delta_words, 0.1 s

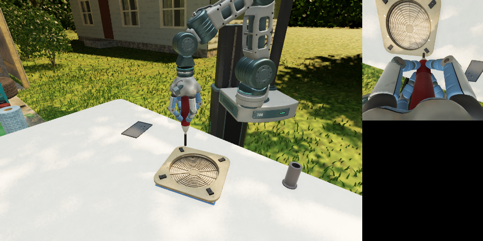R 17 332 668, 2 100 1, -45 0 89, 26, tips 0 -20 156, 23 0 156, 0 25 156, -23 0 157. Base. Camera 523, 0 47 88, 100 0 0

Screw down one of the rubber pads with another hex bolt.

R left 1 up 1 close 15t501521488i463499476m503464477r540499471 B500500500
